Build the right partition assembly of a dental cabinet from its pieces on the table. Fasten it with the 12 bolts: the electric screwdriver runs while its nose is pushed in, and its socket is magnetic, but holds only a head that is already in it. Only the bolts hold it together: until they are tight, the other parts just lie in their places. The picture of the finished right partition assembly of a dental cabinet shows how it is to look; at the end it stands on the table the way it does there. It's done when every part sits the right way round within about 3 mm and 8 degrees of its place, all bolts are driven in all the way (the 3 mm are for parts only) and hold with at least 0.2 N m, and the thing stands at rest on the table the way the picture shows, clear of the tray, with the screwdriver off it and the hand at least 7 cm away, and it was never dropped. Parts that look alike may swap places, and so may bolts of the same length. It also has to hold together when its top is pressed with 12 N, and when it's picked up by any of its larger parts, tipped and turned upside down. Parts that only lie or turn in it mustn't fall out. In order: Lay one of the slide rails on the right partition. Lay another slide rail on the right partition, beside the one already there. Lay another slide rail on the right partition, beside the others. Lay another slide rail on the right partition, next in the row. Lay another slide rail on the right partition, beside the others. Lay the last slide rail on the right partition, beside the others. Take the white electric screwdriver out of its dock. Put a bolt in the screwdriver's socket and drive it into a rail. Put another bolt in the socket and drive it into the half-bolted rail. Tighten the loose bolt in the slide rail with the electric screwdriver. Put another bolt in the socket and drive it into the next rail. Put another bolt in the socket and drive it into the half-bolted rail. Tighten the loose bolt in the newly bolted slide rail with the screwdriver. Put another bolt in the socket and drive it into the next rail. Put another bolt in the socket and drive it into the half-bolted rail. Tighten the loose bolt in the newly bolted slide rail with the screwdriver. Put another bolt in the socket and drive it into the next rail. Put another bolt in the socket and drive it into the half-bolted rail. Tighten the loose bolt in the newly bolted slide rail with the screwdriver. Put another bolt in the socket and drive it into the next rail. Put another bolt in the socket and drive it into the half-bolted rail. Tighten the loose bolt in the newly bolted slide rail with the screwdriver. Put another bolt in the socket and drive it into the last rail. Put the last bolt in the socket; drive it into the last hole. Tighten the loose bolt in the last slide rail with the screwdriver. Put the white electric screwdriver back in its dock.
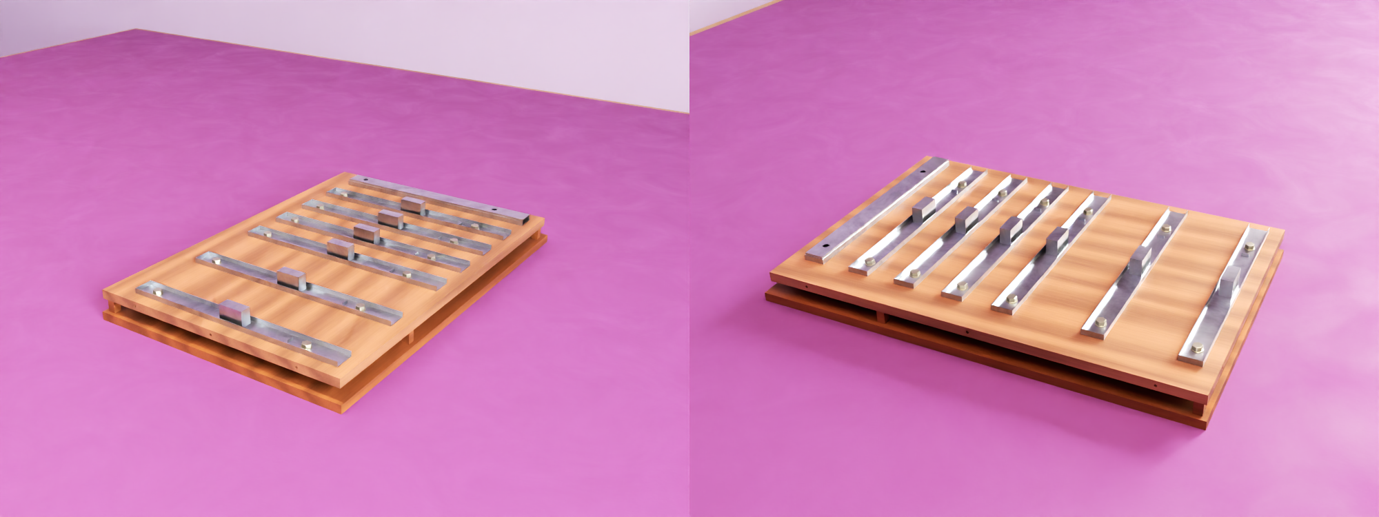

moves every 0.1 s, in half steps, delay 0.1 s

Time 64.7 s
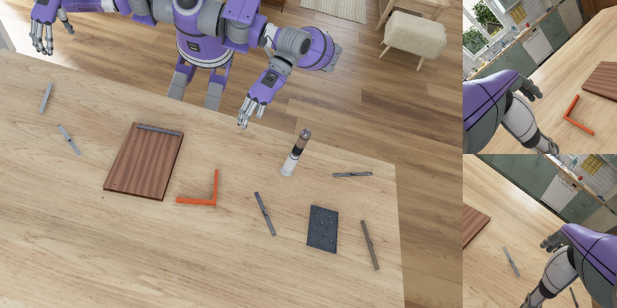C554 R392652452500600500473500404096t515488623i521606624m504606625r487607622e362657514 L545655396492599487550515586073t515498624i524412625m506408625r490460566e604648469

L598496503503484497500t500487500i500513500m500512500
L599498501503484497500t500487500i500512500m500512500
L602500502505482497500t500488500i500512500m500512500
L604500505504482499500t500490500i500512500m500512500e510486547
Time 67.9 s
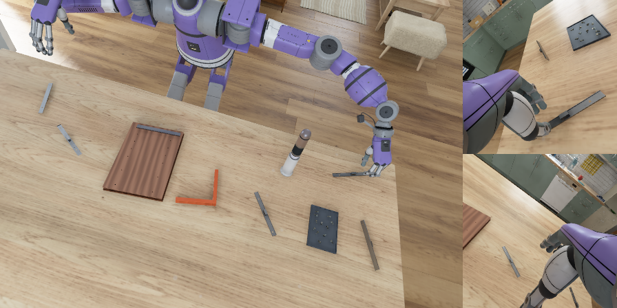C554 R392652452500600500473500404096t515488623i521606624m504606625r487607622e362657514 L657717400500600500489500599023t515472624i523435626m506434626r490460566e606653474

hold
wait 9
L497502501
L493506502
L491508501
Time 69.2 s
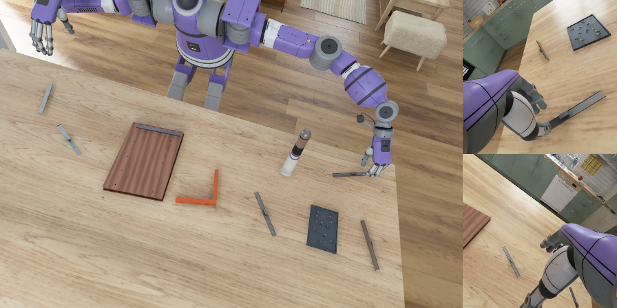C554 R392652452500600500473500404096t515488623i521606624m504606625r487607622e362657514 L657717400500600500489500599023t515472624i523435626m506434626r490460566e607652475

L490508499
L490506499
L490506499
L491506501
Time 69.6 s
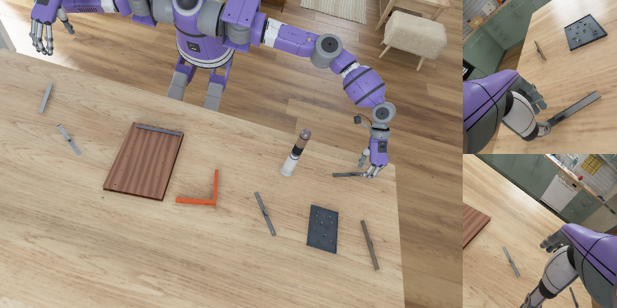C554 R392652452500600500473500404096t515488623i521606624m504606625r487607622e362657514 L654718400500600500489500599023t515472624i523435626m506434626r490460566e607652477

L493508502
L491508501
L492508499500498500500
L492506499
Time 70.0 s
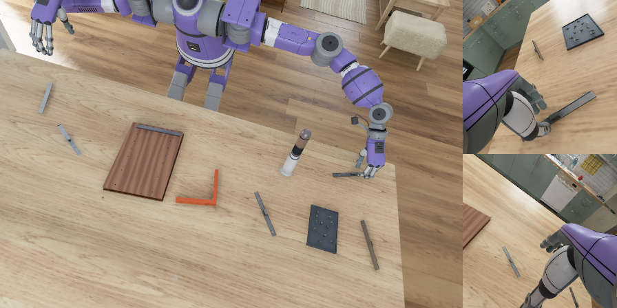C554 R392652452500600500473500404096t515488623i521606624m504606625r487607622e362657514 L653720400500600500488500599023t515472624i523435626m506434626r490460566e608651478

L492504499
L492504499
L492506499
L491508501
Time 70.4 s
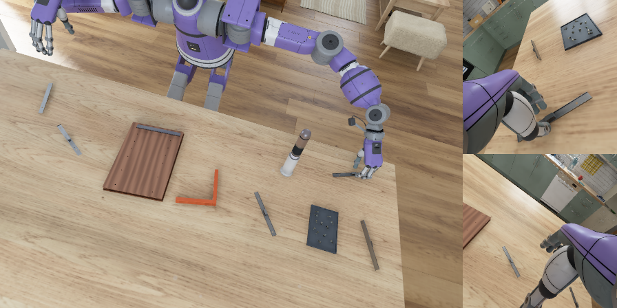C554 R392652452500600500473500404096t515488623i521606624m504606625r487607622e362657514 L651721400500600500488500599023t515472624i523435626m506434626r490460566e608650479

L491508501
L494508500
L496506499
L498506499
